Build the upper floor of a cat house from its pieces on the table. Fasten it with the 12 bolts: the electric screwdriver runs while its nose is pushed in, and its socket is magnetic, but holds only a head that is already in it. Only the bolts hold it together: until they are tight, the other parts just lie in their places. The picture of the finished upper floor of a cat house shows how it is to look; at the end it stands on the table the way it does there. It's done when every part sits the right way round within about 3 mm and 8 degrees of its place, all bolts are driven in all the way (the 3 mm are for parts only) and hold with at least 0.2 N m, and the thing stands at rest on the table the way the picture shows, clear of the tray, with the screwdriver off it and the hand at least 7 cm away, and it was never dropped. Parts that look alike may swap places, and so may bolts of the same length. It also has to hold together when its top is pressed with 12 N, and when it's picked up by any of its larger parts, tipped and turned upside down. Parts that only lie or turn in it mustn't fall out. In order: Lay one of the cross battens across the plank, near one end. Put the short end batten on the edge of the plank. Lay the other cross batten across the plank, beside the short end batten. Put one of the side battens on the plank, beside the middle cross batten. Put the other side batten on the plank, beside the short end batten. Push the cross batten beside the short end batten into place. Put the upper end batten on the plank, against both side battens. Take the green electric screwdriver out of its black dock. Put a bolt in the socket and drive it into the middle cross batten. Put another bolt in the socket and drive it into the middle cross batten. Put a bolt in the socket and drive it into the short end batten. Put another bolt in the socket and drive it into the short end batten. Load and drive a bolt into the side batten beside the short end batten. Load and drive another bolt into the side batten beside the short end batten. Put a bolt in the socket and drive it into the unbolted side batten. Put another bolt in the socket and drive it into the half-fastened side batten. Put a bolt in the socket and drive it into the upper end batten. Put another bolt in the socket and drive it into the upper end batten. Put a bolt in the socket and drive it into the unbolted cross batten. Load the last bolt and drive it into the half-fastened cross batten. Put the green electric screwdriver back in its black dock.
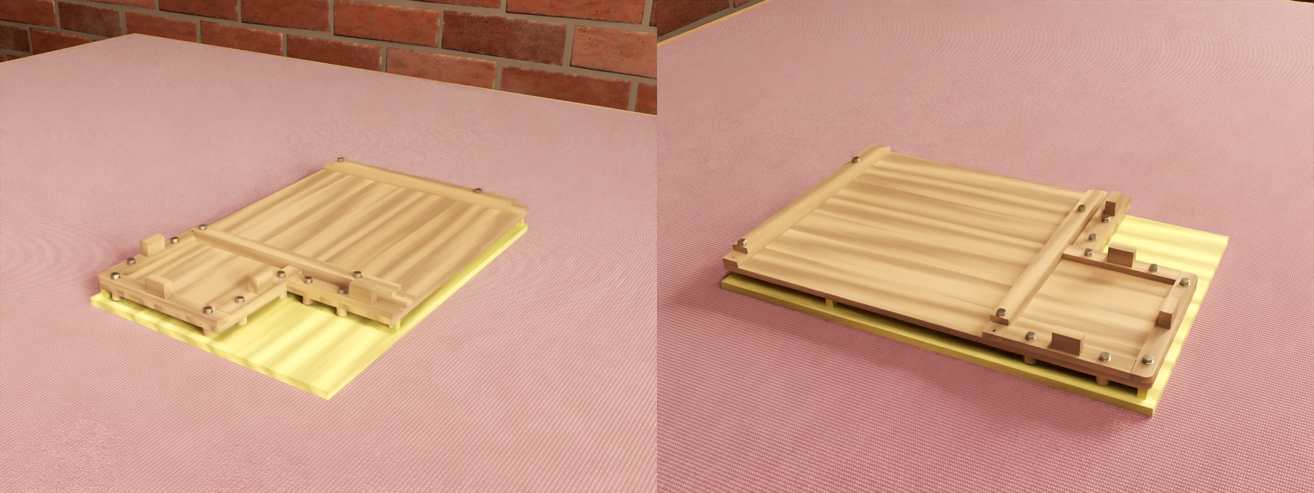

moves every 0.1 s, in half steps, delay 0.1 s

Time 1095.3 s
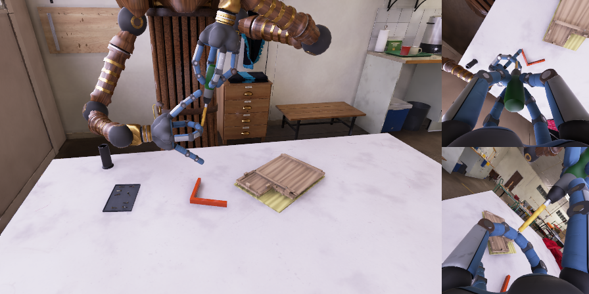C528 R484599469598498520520500402000t500493663i633500668m501508663r362500664e356612540 L492556471476597495594524523029t500525678i525500678m500476678r476500678e591529524

Lt504472483
Rm498497498 Lt504472483
Lt504472483r530499482
Lt504472483
Lt504472483
Lt504472482i458500470
Lt504472482
Lt504472483
Lt504472483i458500471
Lt504472483
Lt504472483
Lt504472482
Lt504472482
Lt504472483
Lt504472483
Lt504472483
Lt504472482
Lt504472482i458501470
Lt504472483r530498482
Lt504472483
Rm500497499 Lt504472482i458500471
Lt504472482i459500471
Lt504472482
Lt504472483i458500471
Lt504472483
Lt504472483
Lt504472482
Lt504472482
Lt504472482
Lt504472483
Lt504472483
Lt504472482
Lt504472482
Lt504472482
Lt504472483
Lt504472483
Lt504472482
Lt504472482
Lt504472482
Lt504472483
Lt504472483
Lt504472483
Lt504472482
Lt504472482
Lt504472483
Lt504472483
Lt504472483
Lt504472482
Lt504472482
Lt504472483
Lt504472483
Lt504472483
Lt504472483
Lt504472482
Lt504472482
Lt504472483
Lt504472483
Lt504472483
Lt504472483
Lt504472483
Lt504472483
Lt504472483
Lt504472483
Lt504472483
Lt504472483
Lt504472483
Lt504472483
Lt504472483
Lt504472483
Lt504472483
Lt504472483
Lt504472483
Lt504472483
Lt504472483
Lt504472483
Lt504472483
Lt504472483
Lt504472483
Lt504472483
Lt504472483
Lt504472483
Lt504472482
Lt504472483
Lt504472483
Lt504472483
Lt504472483
Lt504472483
Lt504472483
Lt504472483
Lt504472483
Lt504472483
Lt504472483
Lt504472483
Rt500502498 Lt504472483
Rt500501499m500499499 Lt504472483
Rt500499500m500501500 Lt504472482r530499482
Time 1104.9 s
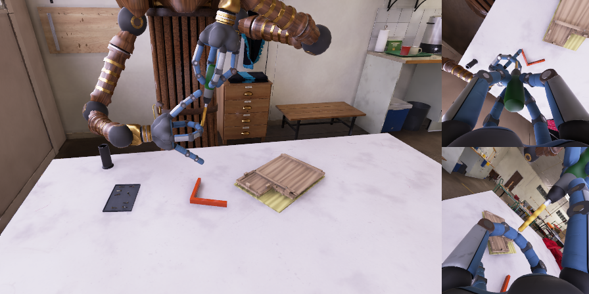C528 R484599469598498520520500402000t500492663i633500668m500507663r362500664e356612540 L492556471476597495594524523029t500525678i525500678m500476678r476500678e591529524

Lt504472482
Rt500498500m500502500 Lt504472482
Rt500497500m500503500 Lt504472483
Rt500496500m500504500 Lt504472483
Lt504472483
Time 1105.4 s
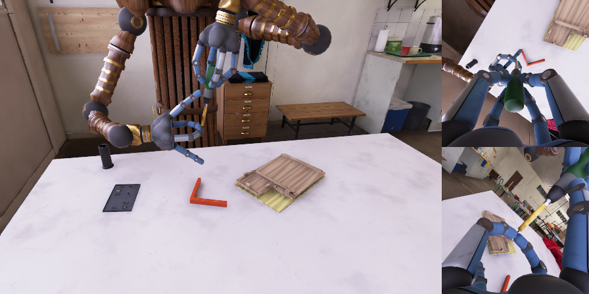C528 R484599469598498520520500402000t500490663i633500668m500509663r362500664e356612540 L492556471476597495594524523029t500525678i525500678m500476678r476500678e591529524

Lt504472482
R498498502i506500496m500501500r497500497 Lt504472482m501540471
Ri509500493r495500495 Lt504472482
R494498501i509500493 Lt504472482i459501471
R490498501r491500492 Lt504472483
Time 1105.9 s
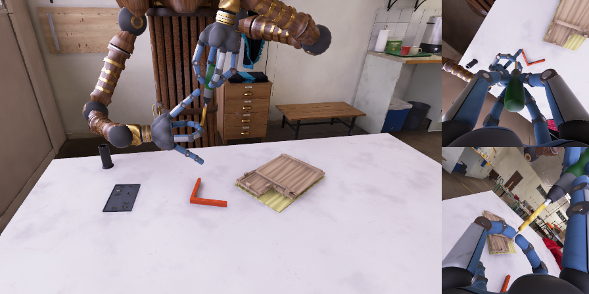C528 R484599469598498520520500402005t500487663i637500665m500512663r362500664e356612541 L492556471476597495594524523029t500525678i525500678m500476678r476500678e591529524

R482498498i505500496 Lt504472483
R475498495i504500496r491500492 L500496502500500498500t504472483
R461502490499500506500r495500496e477482490 L502498502t504472483
R446506488499498512500i504500497r496500496 L504500500t504472483
R438516481501496526500r499500499 L515508494t504472483
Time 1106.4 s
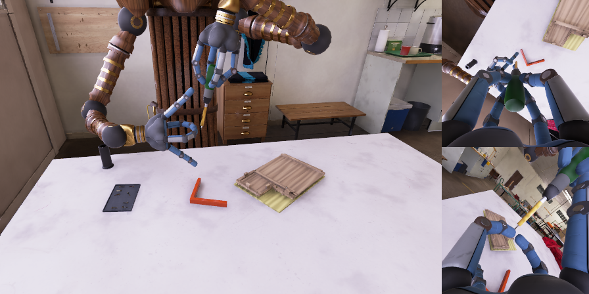C528 R478600467598500519519500402005t500487663i642500661m500512663r355500659e352611541 L492556471477597495595524523029t500525678i525501678m501476678r476500678e591528524

R437526473500494542500i503500497 L531518491500500498500t504472482
R438534466500494554500e442418428 L548530483499500494500t504472482e518510518
R442538464499496564500e468428427 L562540477499500494500t504472482
R440538464497498571500e476422426 L569544472499500494500t504472482i459500471
R438538464497502571500 L575544472501500492500t504472482
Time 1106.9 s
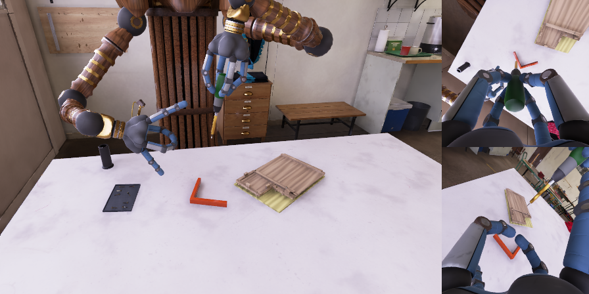C528 R460609459589540523522509403005t500487663i646500658m500512663r354500658e338594528 L502564466480598495595521522029t500525678i525501678m501476678r476500678e595532528

R436538465493504571500 L576544474501500492500t504472482
R438538464492506571500 L576544478499498492500t504472482e521512524
R440536466487510570500 L576546478499498492500t504472482i458500471
R440536466485512568500e511404432 L576546476501500492500t504472483
R442538468484512562500 L576546474501500492500t504472482
